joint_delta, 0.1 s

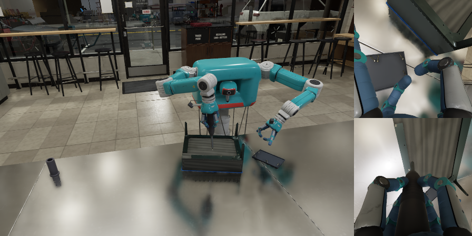R joints 83 53 -54 77 95 -103 -69, 538 -249 265, -3 12 -99, -38 92 13, 25, tips 0 -19 122, 18 0 122, 0 20 122, -19 0 122. L joints 69 49 -71 97 -78 50 -50, 476 67 109, 1 -63 -78, -22 -76 61, 12, tips 0 13 111, 96 0 108, 0 -13 111, -93 0 111. Torso joints 399. Base. Camera 1484 -543 793, -89 12 -45, 15 99 -3

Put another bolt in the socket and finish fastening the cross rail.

R497531482523471497499485t501524485i466506476m502463473r533506477 L536498460513459505716501t500500500i500500500m500499500r498500498 T499 B500500500
